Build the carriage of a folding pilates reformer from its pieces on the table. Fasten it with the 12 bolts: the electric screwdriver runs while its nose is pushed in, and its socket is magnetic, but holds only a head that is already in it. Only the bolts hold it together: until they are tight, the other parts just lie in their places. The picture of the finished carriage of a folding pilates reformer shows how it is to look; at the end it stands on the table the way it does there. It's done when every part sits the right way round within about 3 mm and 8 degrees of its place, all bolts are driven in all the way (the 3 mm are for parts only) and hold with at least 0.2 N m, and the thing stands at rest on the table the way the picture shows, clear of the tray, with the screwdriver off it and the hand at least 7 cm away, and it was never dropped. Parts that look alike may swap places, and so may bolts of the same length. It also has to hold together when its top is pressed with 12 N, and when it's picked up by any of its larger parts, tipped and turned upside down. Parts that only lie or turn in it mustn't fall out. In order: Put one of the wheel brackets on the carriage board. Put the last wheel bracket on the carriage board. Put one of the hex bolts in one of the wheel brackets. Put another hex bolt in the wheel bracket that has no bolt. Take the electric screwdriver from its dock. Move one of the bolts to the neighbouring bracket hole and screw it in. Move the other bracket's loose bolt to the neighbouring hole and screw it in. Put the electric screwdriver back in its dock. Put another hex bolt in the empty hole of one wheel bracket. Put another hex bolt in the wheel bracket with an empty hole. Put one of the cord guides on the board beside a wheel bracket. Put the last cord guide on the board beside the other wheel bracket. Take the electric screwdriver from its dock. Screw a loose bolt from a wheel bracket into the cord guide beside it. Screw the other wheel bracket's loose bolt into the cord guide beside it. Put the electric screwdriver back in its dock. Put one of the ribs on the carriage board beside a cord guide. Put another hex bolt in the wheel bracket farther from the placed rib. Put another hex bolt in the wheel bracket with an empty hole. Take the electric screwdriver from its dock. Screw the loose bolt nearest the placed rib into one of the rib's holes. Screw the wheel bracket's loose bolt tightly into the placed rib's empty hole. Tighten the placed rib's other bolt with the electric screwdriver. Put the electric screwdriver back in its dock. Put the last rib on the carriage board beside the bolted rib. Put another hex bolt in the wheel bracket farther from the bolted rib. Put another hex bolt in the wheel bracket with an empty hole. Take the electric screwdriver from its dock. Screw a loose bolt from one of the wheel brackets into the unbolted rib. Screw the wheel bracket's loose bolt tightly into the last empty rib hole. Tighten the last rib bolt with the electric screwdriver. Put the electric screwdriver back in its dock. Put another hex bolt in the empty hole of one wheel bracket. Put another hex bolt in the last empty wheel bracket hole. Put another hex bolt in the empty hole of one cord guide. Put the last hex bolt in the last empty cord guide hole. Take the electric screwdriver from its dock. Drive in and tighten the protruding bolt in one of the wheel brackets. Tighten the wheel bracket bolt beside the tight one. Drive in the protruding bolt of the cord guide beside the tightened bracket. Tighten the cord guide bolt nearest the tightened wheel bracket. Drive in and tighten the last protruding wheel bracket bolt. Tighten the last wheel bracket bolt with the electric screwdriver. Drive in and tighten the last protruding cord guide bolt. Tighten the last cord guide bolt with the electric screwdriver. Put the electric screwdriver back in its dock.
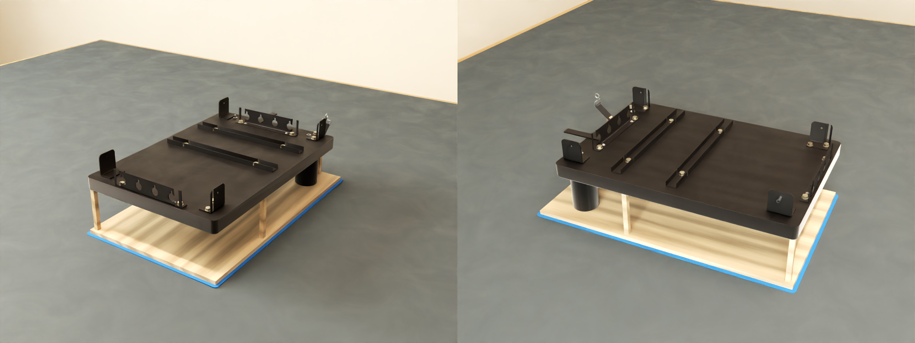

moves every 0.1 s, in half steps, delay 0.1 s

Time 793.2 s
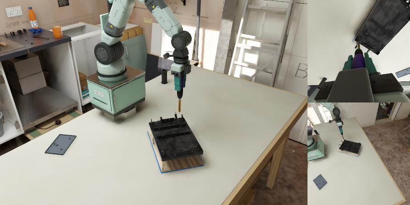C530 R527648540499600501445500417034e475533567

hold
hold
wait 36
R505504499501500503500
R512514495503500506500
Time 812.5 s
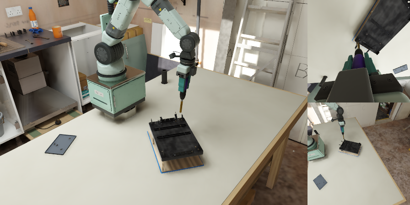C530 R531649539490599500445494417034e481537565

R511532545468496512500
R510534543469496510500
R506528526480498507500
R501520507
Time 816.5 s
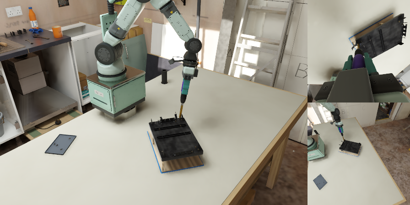C530 R532658547483596479503480402034e489540571

R500498500507462508500
R500498500507460508500
R500500500506466506500
R500500500502482504500
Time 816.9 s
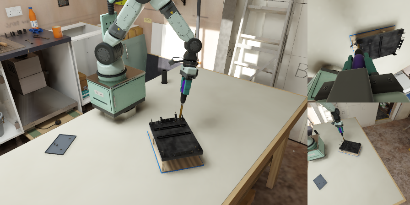C530 R532658547483596479532485406034e489540569

hold
R500500500500500500500
hold
hold
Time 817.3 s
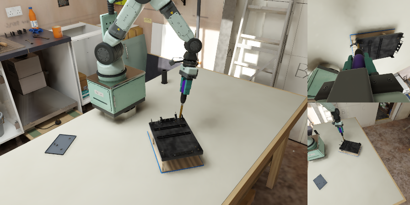C530 R533658547483596479532485407034e489540568

hold
hold
hold
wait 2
R500500500500498500500
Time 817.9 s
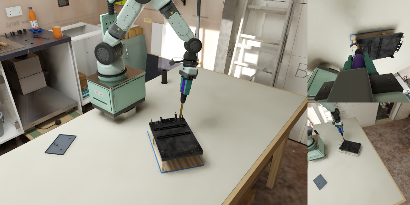C530 R533658547483596479532485407034e489540569

R500500500503486502500
R498500499506472506500
R500500500507464508500
R500500500507462508500
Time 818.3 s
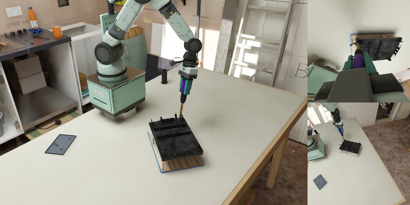C530 R532658547483596479548489413034e488540567

R500500500507460508500
R500500500507460508500
R500500500507462508500
R500500500507462508500
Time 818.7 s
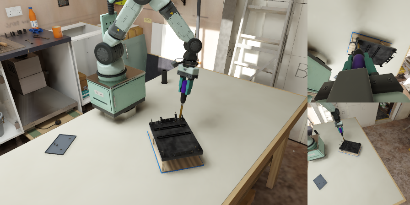C530 R532658547483596479571497430034e488541565

R500498500507460508500
R500498500508462507500
R500500500505476503500
R500500500
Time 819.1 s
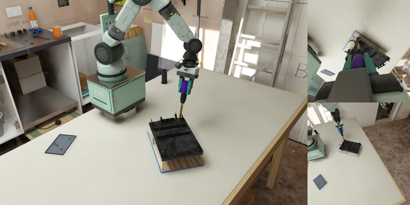C530 R532658547484596479586504450034e487541563

R500502500500498500500
hold
hold
hold
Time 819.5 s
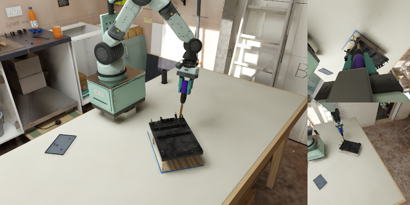C530 R532658547484596479586504450034e487541563

hold
hold
hold
hold
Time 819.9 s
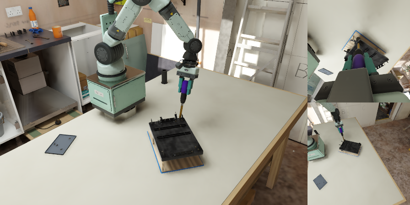C530 R532658547484596479586504450034e487541563

hold
hold
hold
hold
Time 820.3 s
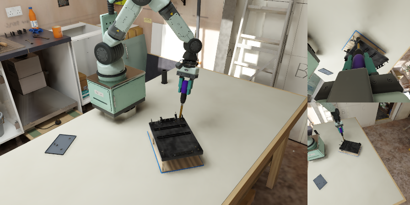C530 R532658547484596479586504450034e487541563

hold
hold
hold
hold
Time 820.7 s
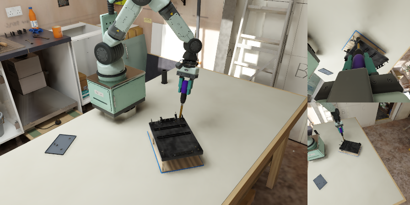C530 R532658547484596479586504450034e487541563

hold
hold
hold
hold
hold
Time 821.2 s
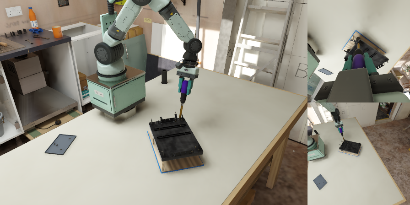C530 R532658547484596479586504450034e487541563

hold
hold
R500500500
R499498502
R501496503
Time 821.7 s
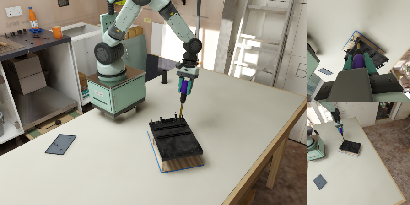C530 R532658547484596479586503450034e487541563

R501494503
R503490502
R502486504
R499476502500504500500
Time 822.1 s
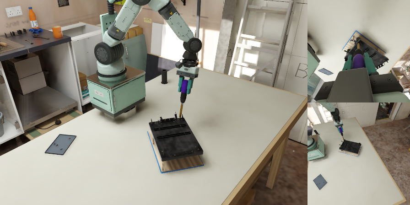C530 R533656548484596479586503450034e486540563

R492460498499510497500
R492452482499522493500
R495454460500540488500
R497466436500560484500
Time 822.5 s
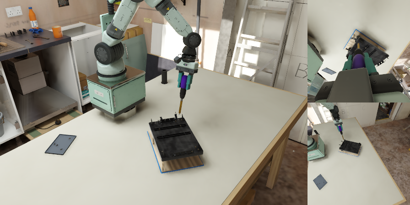C530 R532649545485597481580500440034e480536564

R501480425500576479500
R503488419501586478500
R502488416502590480500
R498488418505590482500
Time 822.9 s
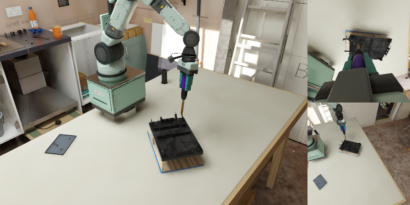C530 R532645529491599489535493406034e477537559

R496488417506588485500
R495494419505582487500
R494504430505566491500
R491518447506548494500
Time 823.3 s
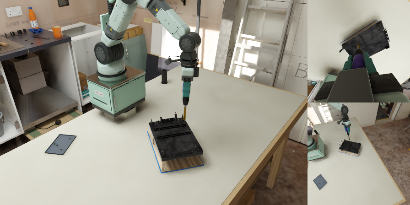C530 R531644511497600498469497405034e478540552

R495526472503528495500
R499526490501516498500
hold
hold
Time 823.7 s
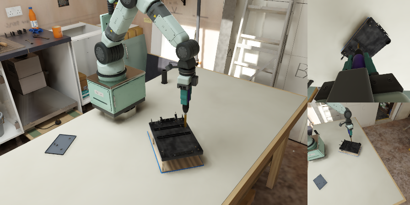C530 R530648507499600500456500410034e479542549

hold
R500498500
hold
hold
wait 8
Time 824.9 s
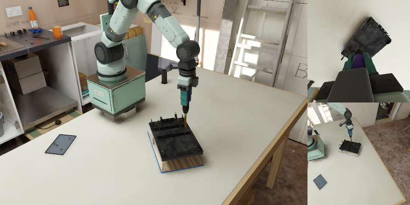C530 R530648507499600500456500410034e479542549

hold
hold
hold
hold
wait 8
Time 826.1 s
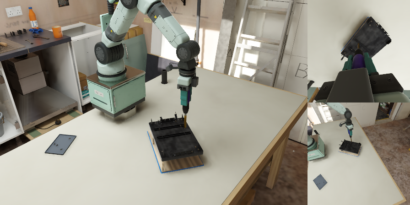C530 R530648507499600500456500410034e479542549

hold
hold
hold
hold
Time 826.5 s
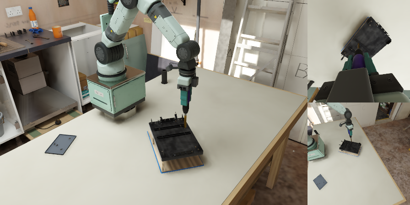C530 R530648507499600500456500410034e479542549

hold
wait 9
R500502500
R500510500
R500518500
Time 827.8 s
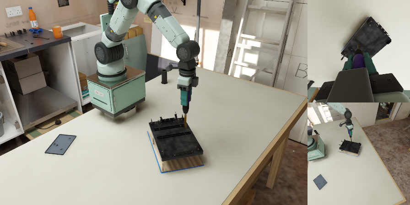C530 R530649507499600500456500410034e480542548

R502524501
R502524501
R500520500
R498514499
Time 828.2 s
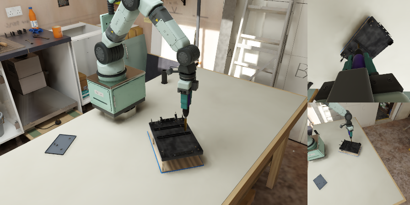C530 R530654507499600500456500410034e481544547

R500508500
hold
R500500500
R500502500
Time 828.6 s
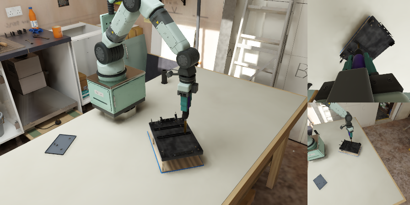C530 R530656507499600500456500410034e482545546

hold
R500502500
hold
hold
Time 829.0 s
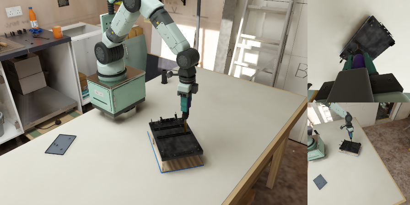C530 R530656507499600500456500410034e482545546

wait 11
R500500500
R500502500
hold
R500502500
hold
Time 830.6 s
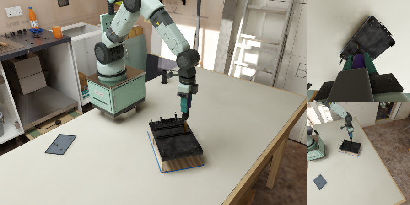C530 R530657507499600500456500410034e482546546

hold
R500500500
hold
hold
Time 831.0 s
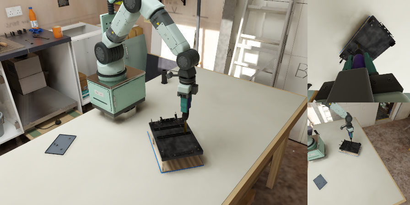C530 R530657507499600500456500410034e482546546

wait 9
R500498500
R500496500
hold
R502498501
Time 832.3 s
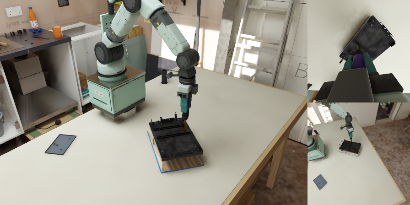C530 R530657507499600500456500410034e482545546

hold
hold
R500500500
R500502500
hold
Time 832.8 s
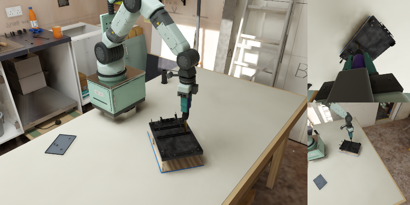C530 R531657507499600500456500410034e482546546

hold
hold
hold
hold
hold
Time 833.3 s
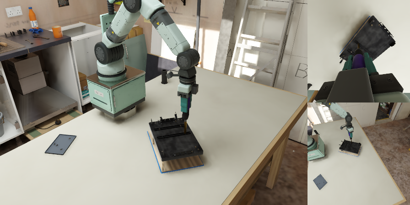C530 R531657507499600500456500410034e482546546

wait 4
R500500500
R500498500
hold
R498496499
R498498499
hold
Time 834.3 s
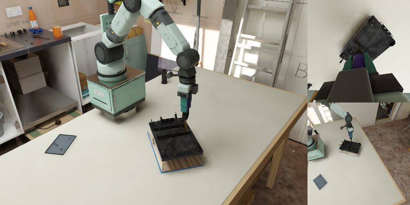C530 R530657507499600500456500410034e482545546

R500500500
R500500500
hold
hold
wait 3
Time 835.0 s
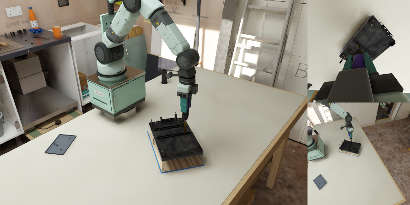C530 R530657507499600500456500410034e482545546

hold
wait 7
R501498498
hold
R501496498
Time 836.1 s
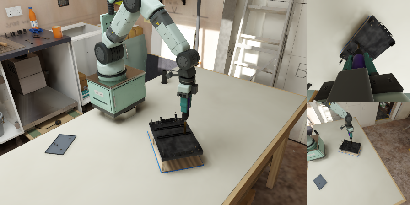C530 R530657507499600500456500410034e482545546

hold
R500498500
R500500500
R500502500
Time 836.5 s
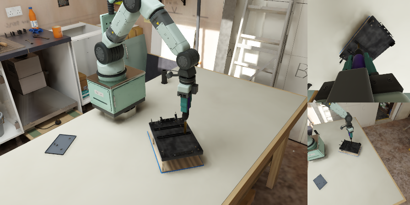C530 R530657507499600500456500410034e482545546

hold
R500500500
hold
hold
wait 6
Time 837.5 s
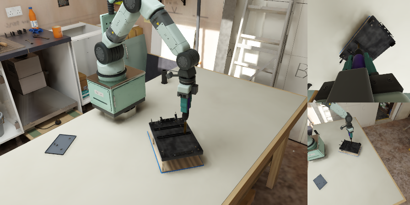C530 R530657507499600500456500410034e482546546

R500502500
R500504500
R500506500
R500508500
R500508500
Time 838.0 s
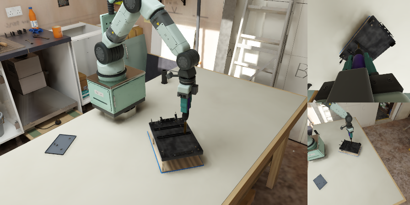C530 R530658507499600500456500410034e482546546

R500508500
hold
hold
hold
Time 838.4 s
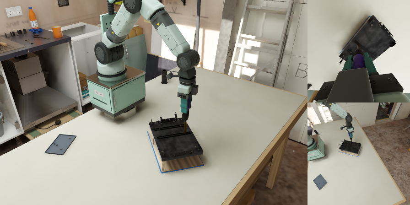C530 R530658507499600500456500410034e483546545

hold
hold
R500506500
hold
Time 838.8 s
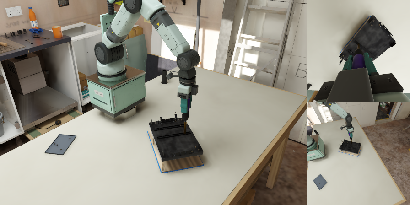C530 R530658507499600500456500410034e483546545

hold
R500506500
hold
R500504500
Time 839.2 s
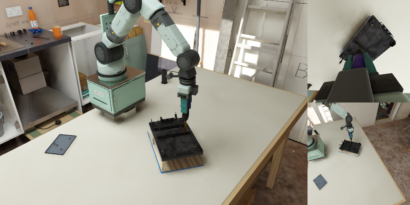C530 R530658507499600500456500410034e483546545

R500500500
R500498500
hold
hold
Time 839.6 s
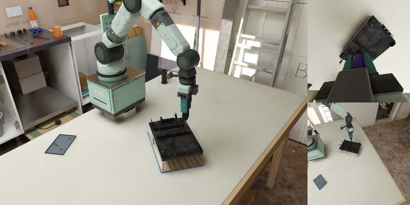C530 R530657507499600500456500410034e483546546

hold
hold
hold
hold
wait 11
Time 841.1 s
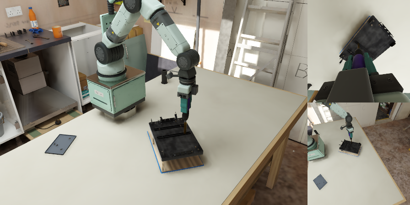C530 R530657507499600500456500410034e483546546

hold
hold
hold
hold
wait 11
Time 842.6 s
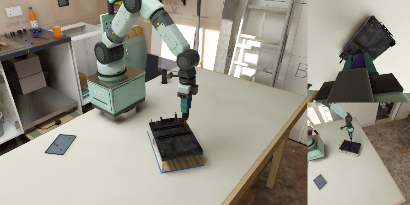C530 R530657507499600500456500410034e483546546

hold
hold
hold
hold
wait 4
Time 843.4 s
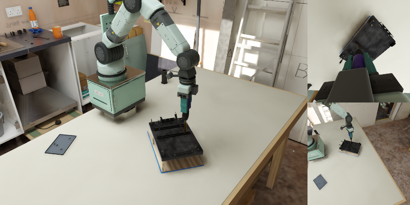C530 R530657507499600500456500410034e483546546

hold
hold
hold
hold
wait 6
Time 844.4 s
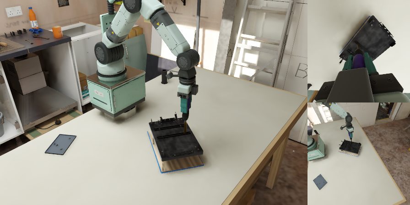C530 R530657507499600500456500410034e483546546

hold
hold
hold
hold
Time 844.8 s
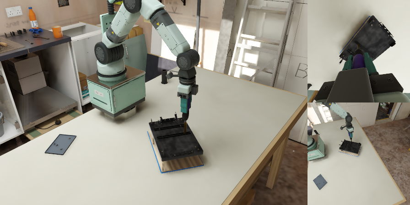C530 R530657507499600500456500410034e483546546

hold
hold
hold
hold
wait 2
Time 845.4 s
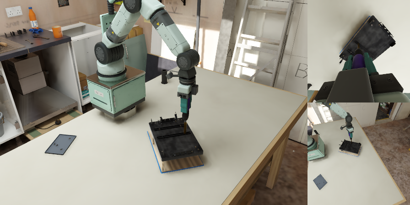C530 R530657507499600500456500410034e483546546

hold
hold
hold
hold
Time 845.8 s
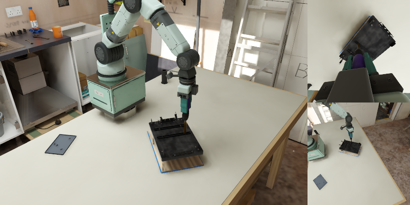C530 R530657507499600500456500410034e483546546

hold
hold
hold
hold
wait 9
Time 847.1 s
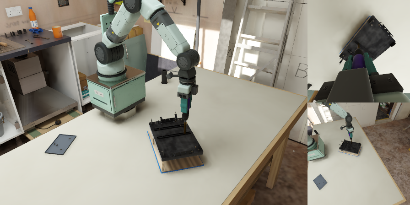C530 R530657507499600500456500410034e483546546

hold
hold
hold
hold
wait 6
